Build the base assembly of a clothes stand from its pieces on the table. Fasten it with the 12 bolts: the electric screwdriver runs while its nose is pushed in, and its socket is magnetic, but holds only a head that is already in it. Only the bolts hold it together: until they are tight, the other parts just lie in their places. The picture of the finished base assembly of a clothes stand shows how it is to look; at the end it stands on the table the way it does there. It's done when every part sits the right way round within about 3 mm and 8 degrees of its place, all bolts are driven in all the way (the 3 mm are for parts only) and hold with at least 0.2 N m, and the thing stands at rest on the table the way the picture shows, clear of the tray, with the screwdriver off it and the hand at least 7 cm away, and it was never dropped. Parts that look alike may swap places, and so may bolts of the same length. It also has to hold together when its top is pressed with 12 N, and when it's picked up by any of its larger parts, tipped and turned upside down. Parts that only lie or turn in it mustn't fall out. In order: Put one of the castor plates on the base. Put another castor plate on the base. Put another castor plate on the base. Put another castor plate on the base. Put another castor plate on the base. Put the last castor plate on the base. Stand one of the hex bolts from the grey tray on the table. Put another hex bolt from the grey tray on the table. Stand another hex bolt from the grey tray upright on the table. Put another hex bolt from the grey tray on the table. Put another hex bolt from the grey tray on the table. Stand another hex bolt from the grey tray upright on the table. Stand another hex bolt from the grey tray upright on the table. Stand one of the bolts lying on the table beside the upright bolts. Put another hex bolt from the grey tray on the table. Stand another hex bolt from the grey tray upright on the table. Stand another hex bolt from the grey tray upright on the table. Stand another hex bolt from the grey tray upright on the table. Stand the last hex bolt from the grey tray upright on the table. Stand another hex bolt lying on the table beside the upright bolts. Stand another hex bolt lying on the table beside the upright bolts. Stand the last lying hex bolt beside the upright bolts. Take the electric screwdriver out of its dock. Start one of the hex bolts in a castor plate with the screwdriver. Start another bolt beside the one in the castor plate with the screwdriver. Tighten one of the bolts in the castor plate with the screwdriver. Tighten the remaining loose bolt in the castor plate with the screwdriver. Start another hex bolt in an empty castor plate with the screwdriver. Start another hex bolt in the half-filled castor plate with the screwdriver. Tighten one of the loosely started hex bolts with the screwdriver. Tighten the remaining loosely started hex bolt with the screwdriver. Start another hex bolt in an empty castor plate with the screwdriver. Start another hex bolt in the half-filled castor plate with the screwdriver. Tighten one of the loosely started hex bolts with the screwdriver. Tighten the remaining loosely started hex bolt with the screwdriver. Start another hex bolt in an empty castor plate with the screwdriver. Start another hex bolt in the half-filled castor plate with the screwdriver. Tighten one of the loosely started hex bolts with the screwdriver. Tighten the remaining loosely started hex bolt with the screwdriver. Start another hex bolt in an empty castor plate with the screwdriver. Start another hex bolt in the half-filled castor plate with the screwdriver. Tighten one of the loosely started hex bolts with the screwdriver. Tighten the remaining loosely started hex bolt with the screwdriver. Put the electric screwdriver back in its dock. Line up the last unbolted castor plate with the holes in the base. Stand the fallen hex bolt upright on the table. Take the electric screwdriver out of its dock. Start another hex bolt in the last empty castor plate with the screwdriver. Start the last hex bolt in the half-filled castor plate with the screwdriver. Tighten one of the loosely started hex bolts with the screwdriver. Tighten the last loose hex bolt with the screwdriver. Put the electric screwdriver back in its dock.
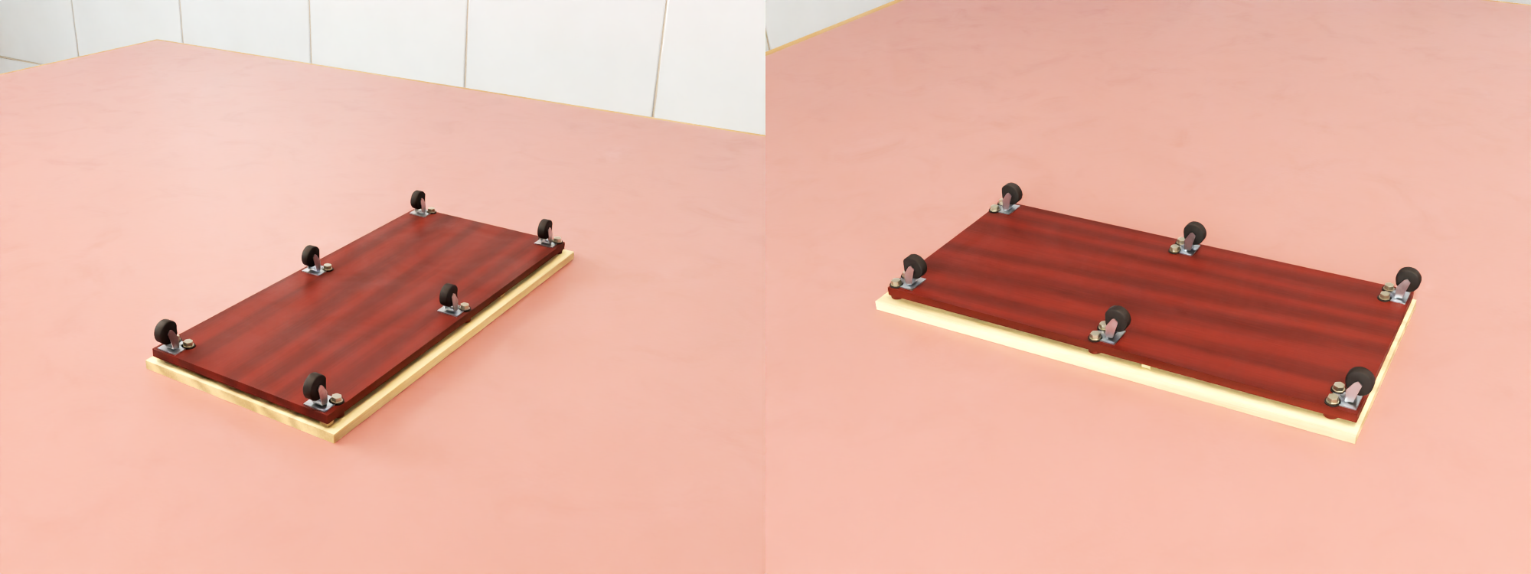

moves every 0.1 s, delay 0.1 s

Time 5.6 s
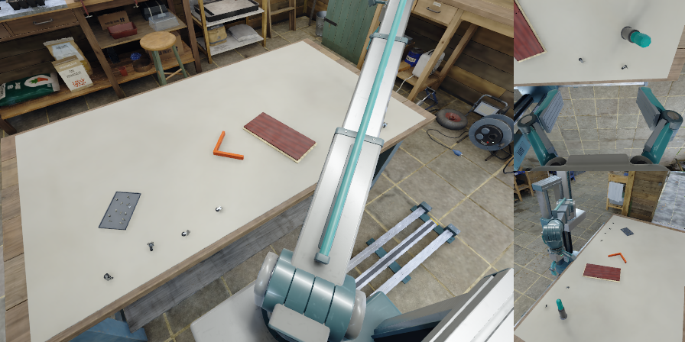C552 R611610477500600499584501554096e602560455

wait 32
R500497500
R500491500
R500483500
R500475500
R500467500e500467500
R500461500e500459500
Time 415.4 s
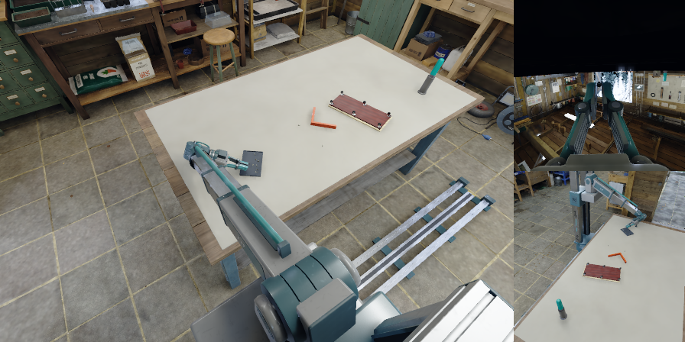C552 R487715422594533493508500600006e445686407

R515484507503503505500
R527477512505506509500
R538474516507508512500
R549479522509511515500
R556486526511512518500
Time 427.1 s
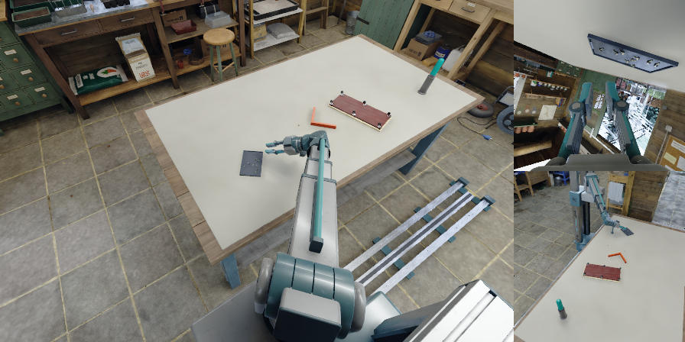C552 R513703438417546531484533407017e555668397

R461493482486529517500
R464494483488525515500
R470495486490521512500
R474496488491517510500
R482497491494511506500
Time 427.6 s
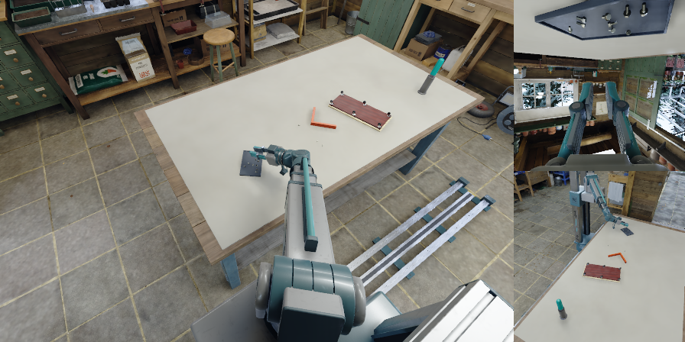C552 R498700431424536555444507418017e538670377

R490499495497506504500
hold
hold
R500500500500500500500
hold
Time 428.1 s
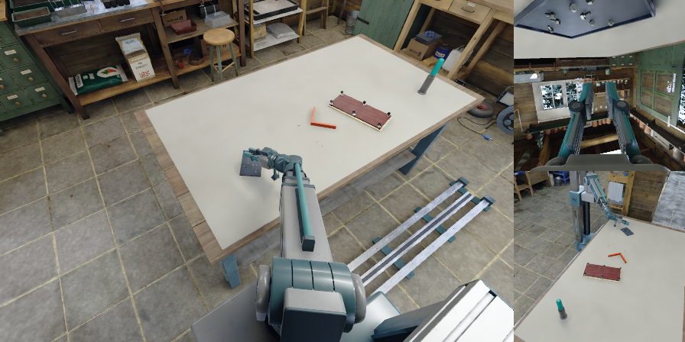C552 R493700429428534560436500423017e533670372

hold
B500503500
B500512500
B500520500
R498499499 B500519500
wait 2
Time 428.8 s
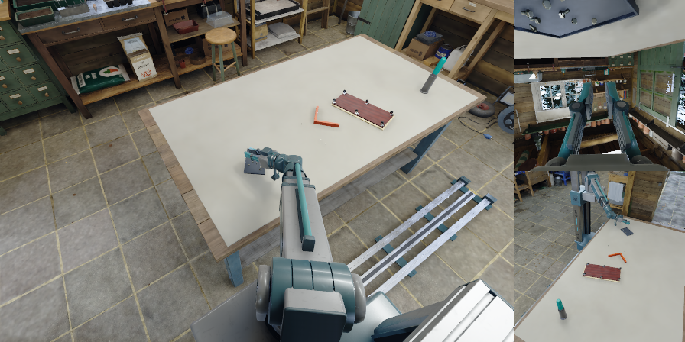C553 R490703426429535561435500424017e529673368

hold
hold
hold
hold
hold
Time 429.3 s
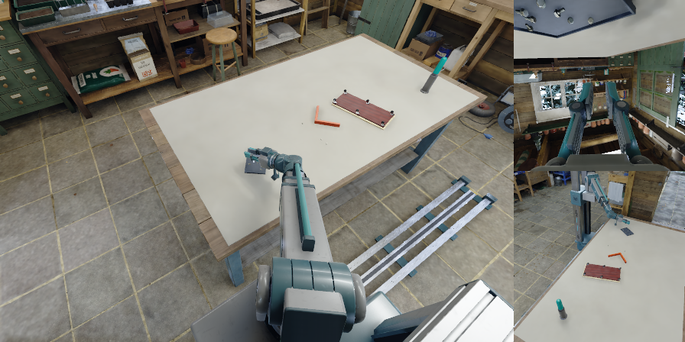C553 R491703426429534561435500424017e530673369

hold
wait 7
R500505500
R500516500
R500527501
R500537501
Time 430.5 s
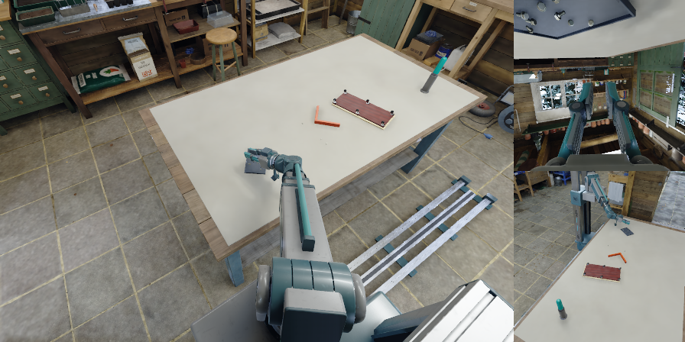C553 R491704426429534561435500424017e529674369

R500539500
R500536500
R500527500
R500517500
hold
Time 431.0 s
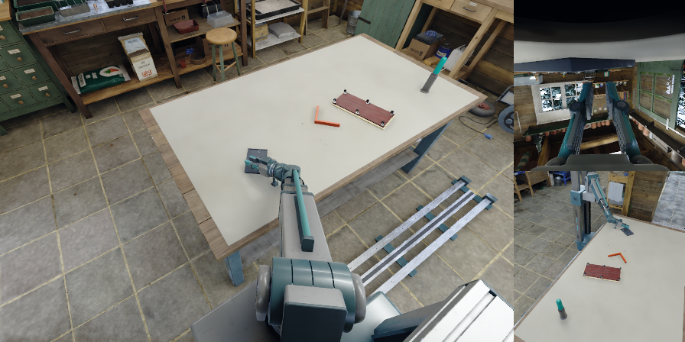C553 R491718426429534562434500424017e530686370

hold
hold
hold
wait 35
R500501500500500500493
R501502501
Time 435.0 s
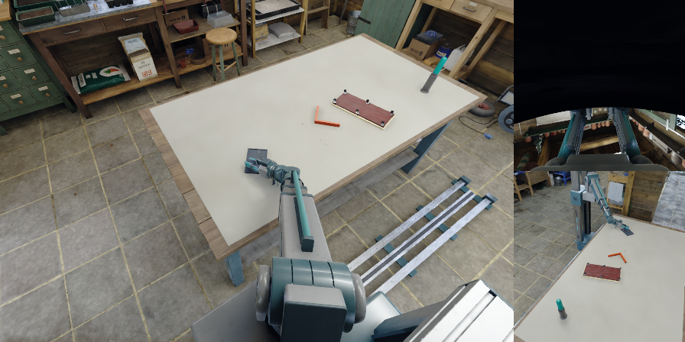C553 R491720427429534561435500424017e530687370

R502504502
R502505503
R502505503
R502505503
R502505502500501500500
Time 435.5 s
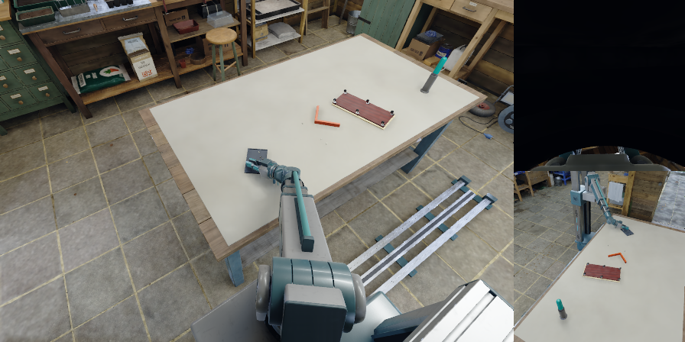C553 R492721427429534561435500424010e530688371

hold
hold
R500502500
hold
R500502500
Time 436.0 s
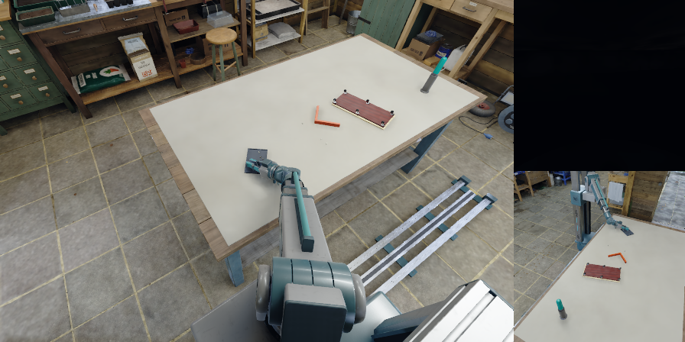C553 R492723428429534562434500425010e530690371

hold
R500502500
hold
R500500500
hold
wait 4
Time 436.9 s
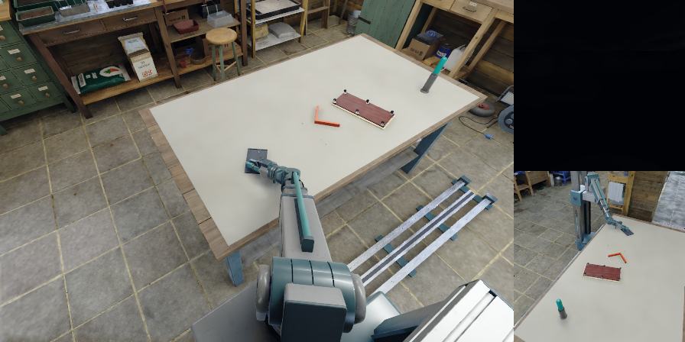C553 R492723428429534562434500425010e530690371

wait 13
R499500500
hold
hold
hold
hold
hold
hold
hold
hold
hold
R500500500500500500490
hold
hold
hold
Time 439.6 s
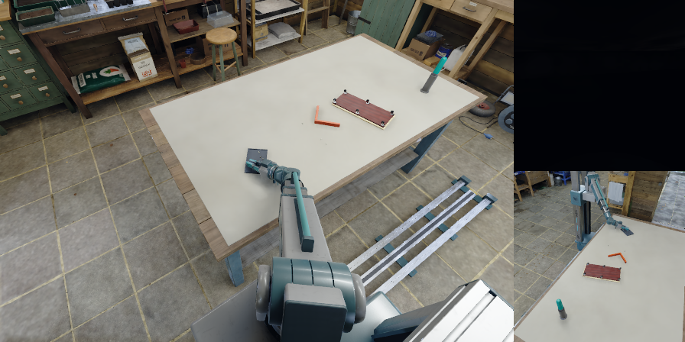C553 R492723428430534562434500425006e530690371

hold
hold
R500499500
R500498500
R500496500
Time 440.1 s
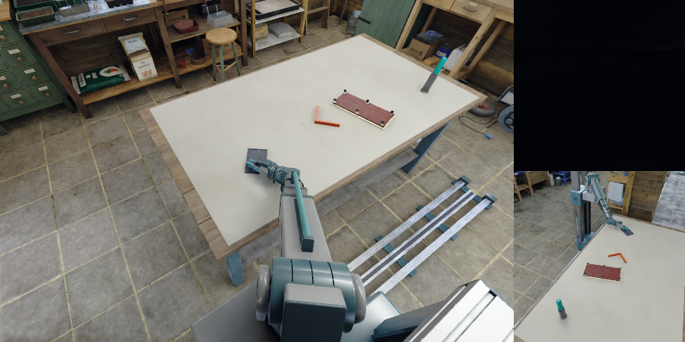C553 R492723428430534562434500425006e530690371

R500493500
R501490500
R501487500
R501488500
hold
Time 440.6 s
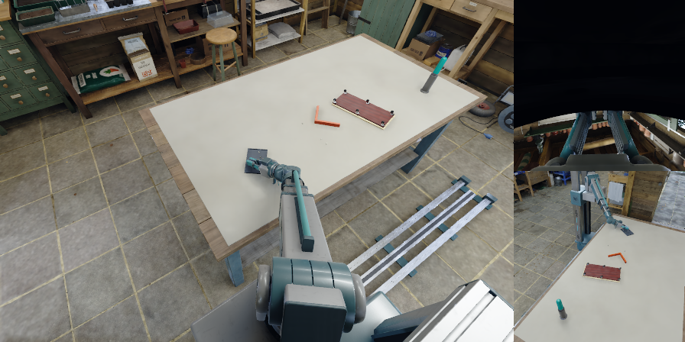C553 R492719428430534562434500425006e530687371

R500496500
hold
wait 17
R502497502500500499500
R507489507499498496500
R514482514497496493500
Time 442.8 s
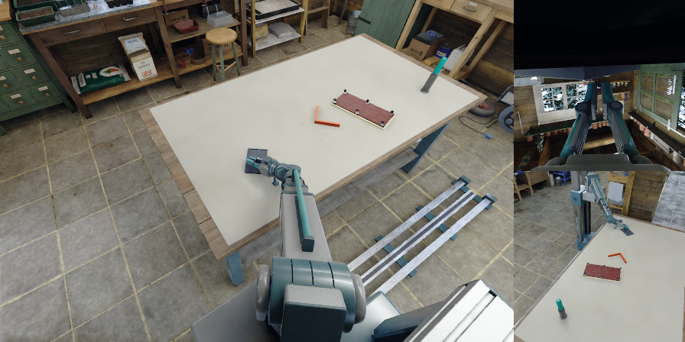C553 R492718428430534562434500425006e530686371

R523477523495494488500
R532478532494491484500
R542483539492489480500
R548489544491488477500
R552494548490487475500
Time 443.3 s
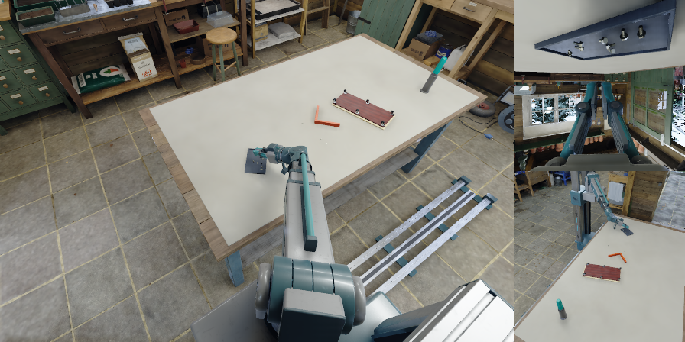C553 R501710437431549553442505419005e537673383

R554496549490486473500
R554497550489485471500
R555498549489485470500
R554498549488485470500
R554499548489485470500
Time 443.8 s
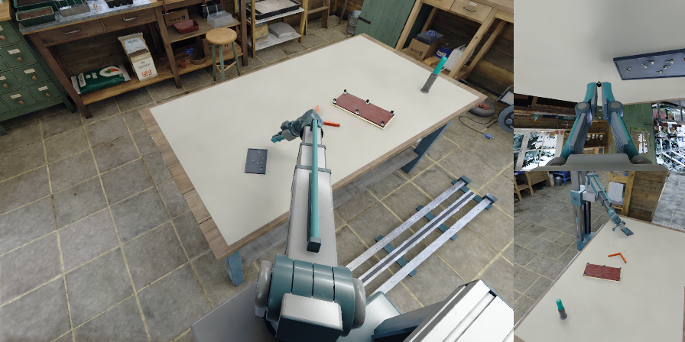C553 R522709455446578531461510408005e548659413

R554501548489484470500
R554503548489484471500
R554505548489485472500
R552507547489486474500
R549510546491487476500
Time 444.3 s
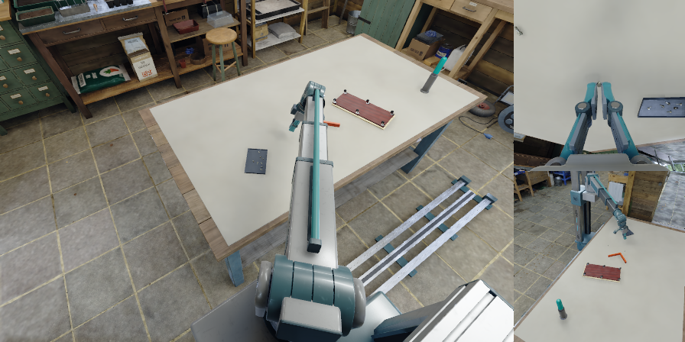C553 R544709474477597509485506401005e553651444

R543515542492489479500
R535522535494490482500
R525527525495493486500
R516528515497495491500
R508524507498497495500
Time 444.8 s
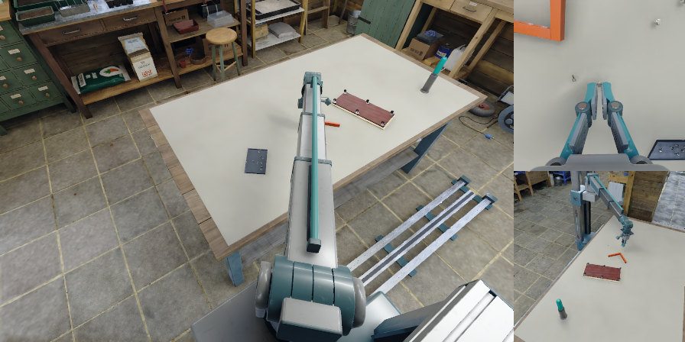C553 R561715489503600497500497400005e555655466

hold
R501508501
hold
hold
hold
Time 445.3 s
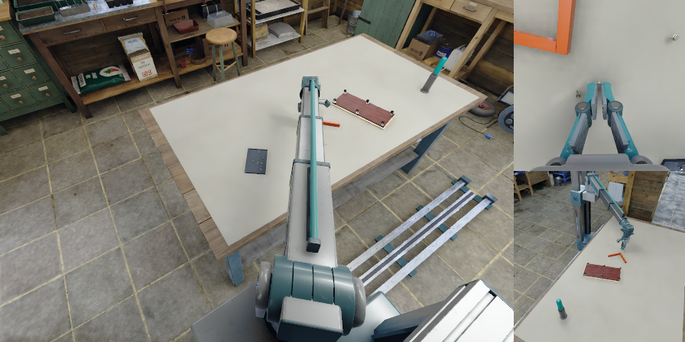C553 R563721491508600495502495400005e555660469

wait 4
R500499500
R499492498500500501500
R497485496500500504500
R492482491500500510500
R488484485501500517500
R483488480501501524500
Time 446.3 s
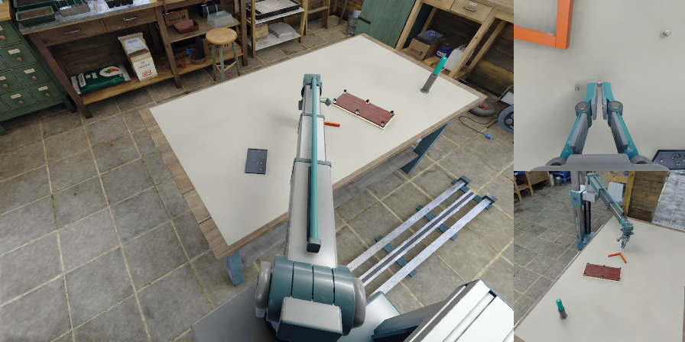C553 R562717489502600495503495400005e556657468

R480490476501501529500
R479491475501501530500
R480493476501500529500
R482496478501500526500
R484500481501500522500
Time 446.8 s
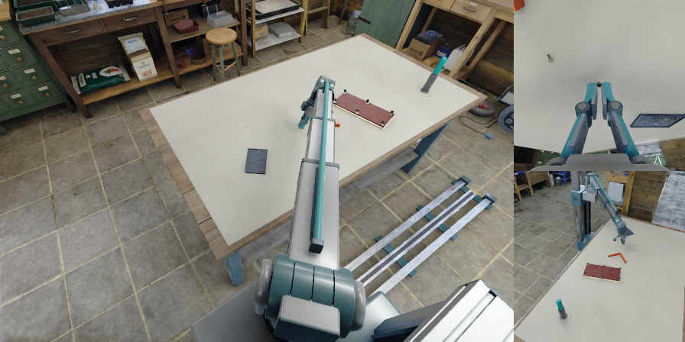C553 R554714480466594497503498400005e566656459

R488507486500500515500
R492512492500500509500
R497511497
hold
hold
